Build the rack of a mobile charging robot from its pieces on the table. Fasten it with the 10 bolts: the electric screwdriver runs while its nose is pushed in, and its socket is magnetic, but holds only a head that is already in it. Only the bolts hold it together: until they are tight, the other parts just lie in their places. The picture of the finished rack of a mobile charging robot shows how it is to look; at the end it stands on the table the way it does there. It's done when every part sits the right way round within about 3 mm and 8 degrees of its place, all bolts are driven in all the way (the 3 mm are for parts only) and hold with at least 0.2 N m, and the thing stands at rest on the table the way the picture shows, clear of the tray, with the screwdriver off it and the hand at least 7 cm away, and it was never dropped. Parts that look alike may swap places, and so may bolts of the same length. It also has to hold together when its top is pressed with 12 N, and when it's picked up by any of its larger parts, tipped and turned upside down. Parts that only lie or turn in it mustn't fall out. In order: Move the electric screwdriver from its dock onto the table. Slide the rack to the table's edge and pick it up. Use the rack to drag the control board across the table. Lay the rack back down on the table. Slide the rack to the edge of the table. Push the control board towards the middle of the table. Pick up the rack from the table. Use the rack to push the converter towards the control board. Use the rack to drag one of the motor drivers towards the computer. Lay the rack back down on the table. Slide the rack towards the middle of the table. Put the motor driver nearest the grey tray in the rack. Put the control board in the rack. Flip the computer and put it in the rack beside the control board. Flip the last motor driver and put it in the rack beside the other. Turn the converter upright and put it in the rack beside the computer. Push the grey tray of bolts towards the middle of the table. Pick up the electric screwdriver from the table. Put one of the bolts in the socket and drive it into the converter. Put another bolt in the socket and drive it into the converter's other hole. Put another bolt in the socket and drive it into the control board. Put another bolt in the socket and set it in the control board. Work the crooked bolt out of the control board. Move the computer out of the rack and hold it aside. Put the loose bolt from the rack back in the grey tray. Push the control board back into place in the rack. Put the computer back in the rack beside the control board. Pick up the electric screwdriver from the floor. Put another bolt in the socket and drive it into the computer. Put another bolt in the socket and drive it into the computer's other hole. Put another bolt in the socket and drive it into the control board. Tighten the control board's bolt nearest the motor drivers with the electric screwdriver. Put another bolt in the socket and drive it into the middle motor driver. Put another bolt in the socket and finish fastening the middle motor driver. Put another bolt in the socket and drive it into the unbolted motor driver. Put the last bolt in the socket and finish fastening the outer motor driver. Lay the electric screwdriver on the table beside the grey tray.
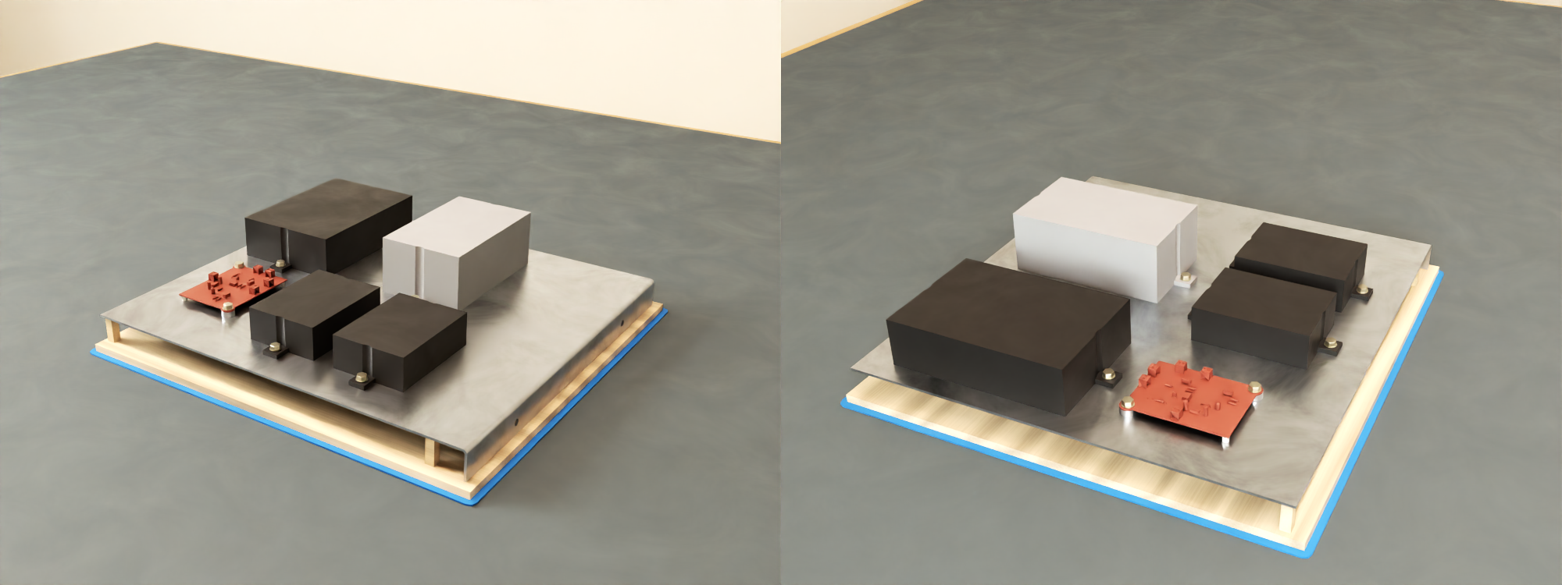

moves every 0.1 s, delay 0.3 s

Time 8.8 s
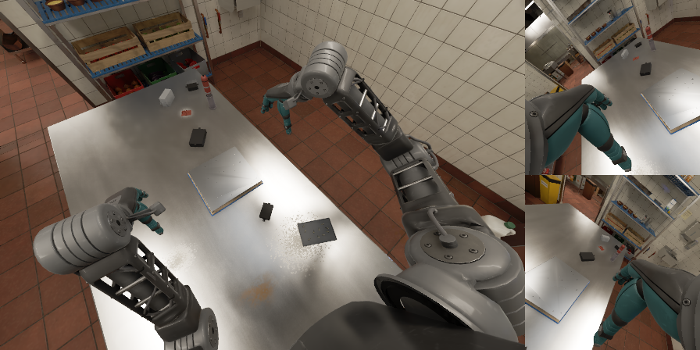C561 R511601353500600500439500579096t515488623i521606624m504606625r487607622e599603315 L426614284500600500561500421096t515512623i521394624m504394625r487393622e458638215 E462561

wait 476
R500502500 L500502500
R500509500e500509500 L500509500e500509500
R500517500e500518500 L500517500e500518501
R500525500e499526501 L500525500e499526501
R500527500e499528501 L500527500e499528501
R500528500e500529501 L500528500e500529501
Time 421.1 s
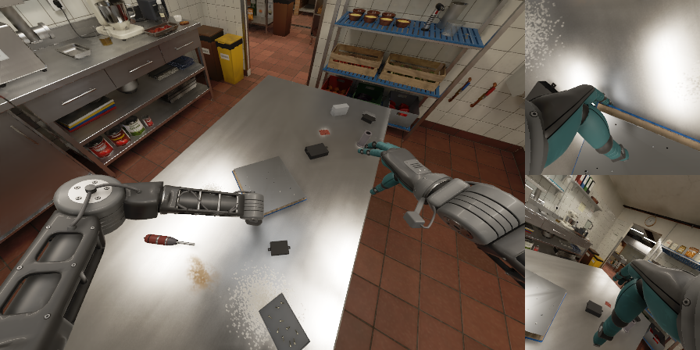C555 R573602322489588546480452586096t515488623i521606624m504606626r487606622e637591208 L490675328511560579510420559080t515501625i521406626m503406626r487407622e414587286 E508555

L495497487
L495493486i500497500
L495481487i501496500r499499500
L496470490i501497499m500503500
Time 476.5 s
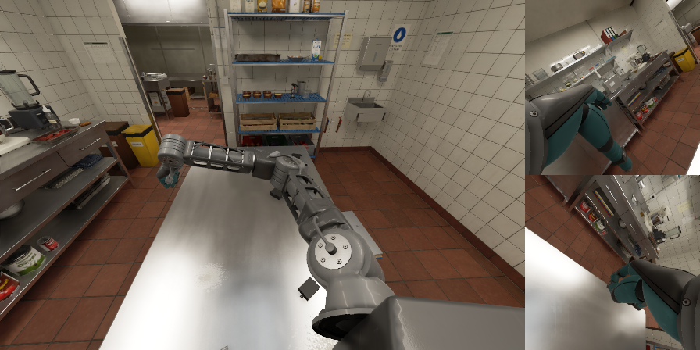C536 R420610386522590537404513524000t533578594i528606624m505540564r490537559e521584366 L393599177455587521577550461096t515512623i522394624m504394625r488393622e493578088 E415537

R529507547507513497500
R533506545505513504500
R537506542503513510500
R541505539502514512500
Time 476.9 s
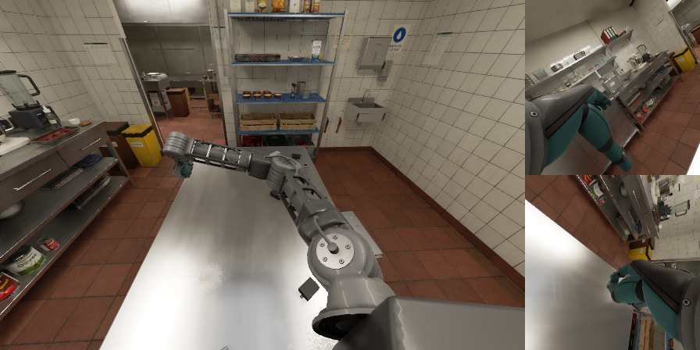C536 R429612406541581543412524541000t533578594i528606624m505540564r490537559e518584366 L393600177455586521577550461096t515512623i522394624m504394625r488393622e493579088 E415537

R543505536502514513500
R545505533502513513500
R547505531501513513500e540470496
R548505529501513512500
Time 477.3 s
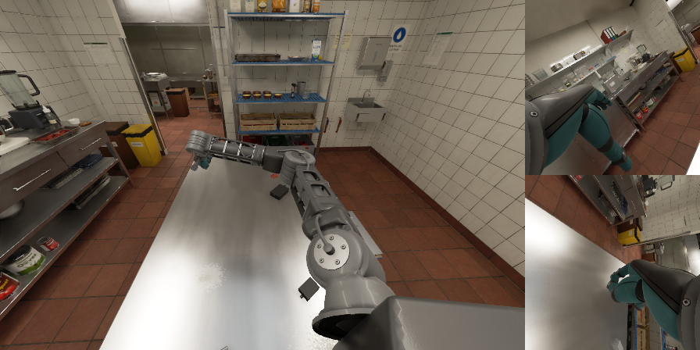C536 R444615424541583539420513558000t533578594i528606624m505540564r490537559e531578368 L393600177455587521577550461096t515512623i522394624m504394625r488393622e493579088 E415537

R549505528501513512500
R549505528502513512500
R549506528502513512500e527484492
R548506528501513512500
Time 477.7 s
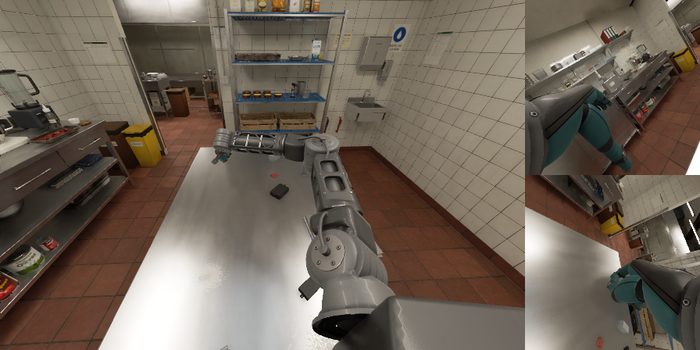C536 R463616437532588534431498573000t533578594i528606624m505540564r490537559e547565367 L393599177455587521577550461096t515512623i522394624m504394625r488393622e492579088 E415537

R548505528501513512500
R549506528502513512500
R548506527502513512500
R548506527502513512500
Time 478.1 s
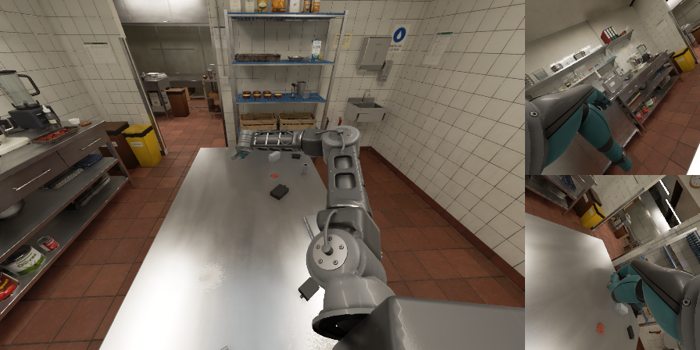C536 R482620448523592531447485584000t533578594i528606624m505540564r490537559e559558363 L393599177454586521577550461096t515512623i522394624m504394625r488393622e493578088 E415537

R548506528501513512500
R549506528502513511500
R547505527502513511500
R542504524502511510500
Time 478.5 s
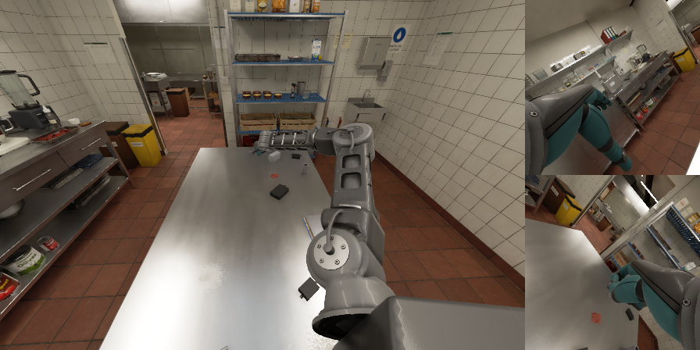C536 R502622459512595529467476591000t533578594i528606624m505540564r490537559e566556360 L393600177455587521577550461096t515512623i522394624m504394625r488393622e493579088 E415537

R534503521501509508500
R522503514501506505500
R512502507500504503500
R505501503
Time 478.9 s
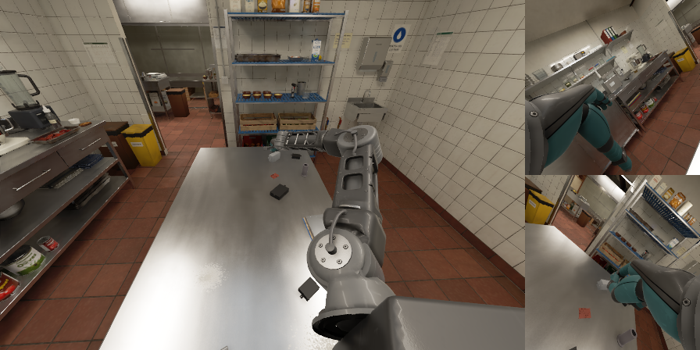C536 R521625470502595530488470595000t533578594i528606624m505540564r490537559e569557359 L393600177455587521577550461096t515512623i522394624m504394625r488393622e493579088 E415537

R502500501
hold
hold
hold
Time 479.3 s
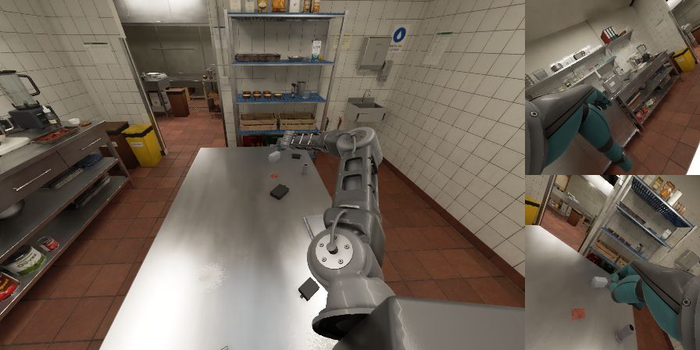C536 R527625474499595530496470595000t533578594i528606624m505540564r490537559e569559359 L393599177455587521577550461096t515512623i522394624m504394625r488393622e493579088 E415537

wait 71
R500501500 L500501500
R500505500e501507499 L500505500e500506500
R500510500e501513499 L500511500e500512500
R500516500e501518499 L500516500e500518500
R500520500e501521500 L500520500e500521500
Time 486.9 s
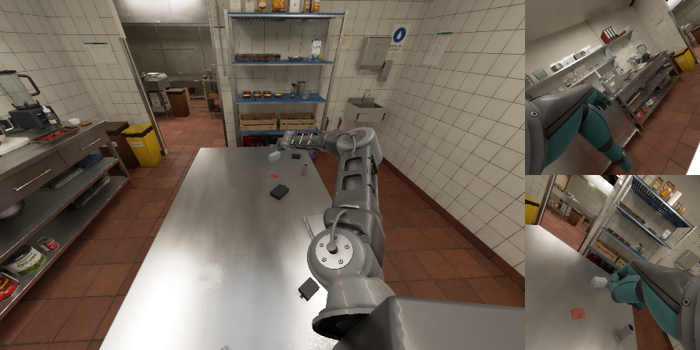C536 R527626474499595531496469595000t533578594i528606624m505540564r490537559e569559359 L393600177455587521577550461096t515512623i522394624m504394625r488393622e493579088 E415537

R500526500e501526500 L500526500e500526500
R500530500e500530500 L500530500e500531500
R500534500e500534499 L500533500e500534500
R500536500e500537499 L500536500e500536500
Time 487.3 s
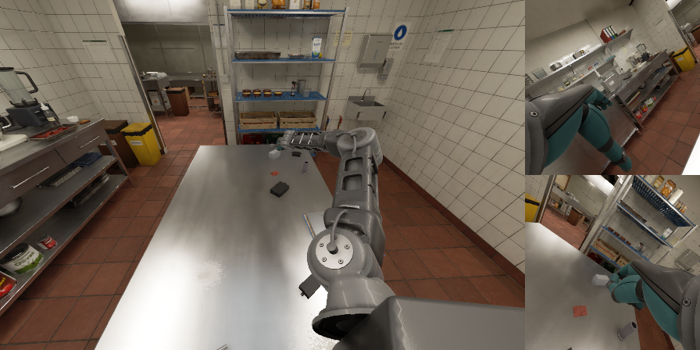C537 R523627473499595530495469595000t533578594i528606624m505540564r490537559e566560359 L391601176454587521578550462096t515512623i522394624m504394625r488393622e492580088 E415537

R500537500e499538498 L500538500e500538500
R500538500e498539498 L500538500e499539499
R500538500e497540497 L500538500e499539499
R500537500e497539497 L500537500e498537498
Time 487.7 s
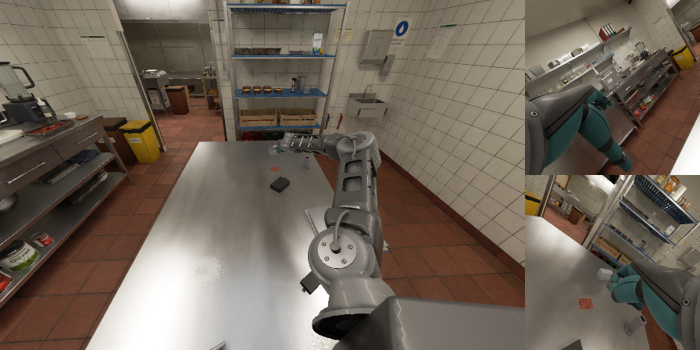C537 R526630475499595530495470595000t533578594i528606624m505540564r490537559e570564361 L395604177454587521578550462096t515512623i522394624m504394625r488393622e495584089 E415537

R500535500e496536496 L500535500e498535498
R501531500e496533496 L500531500e497532497
R500527499e496530496 L500528500e497529497
R500523499e495526495 L500523500e497525496
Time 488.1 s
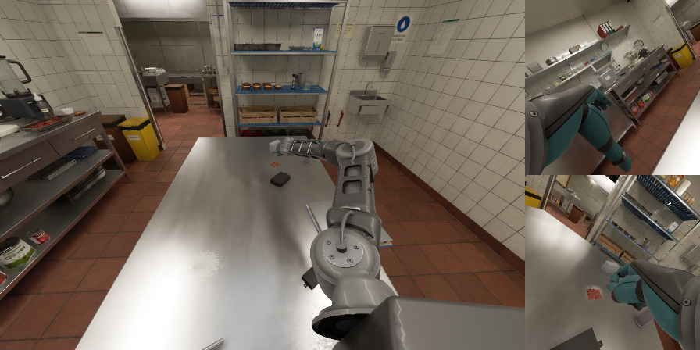C537 R526636476499595530495470595000t533578594i528606624m505540564r490537559e570569362 L393610179455587521577550461096t515512623i522394624m504394625r488393622e493589090 E415537

R500519500e495520496 L500519500e496520496
R500513500e495515496 L500513500e497514496
R500507500e495509496 L500507500
Re496504496 Le498503497
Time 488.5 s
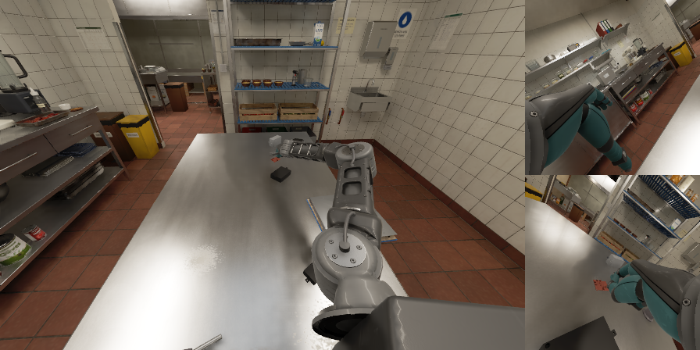C537 R525639474499595530495470595000t533578594i528606624m505540564r490537559e570573360 L393614176454587521577550461096t515512623i522394624m504394625r488393622e494593089 E415537

hold
L500498499
hold
hold
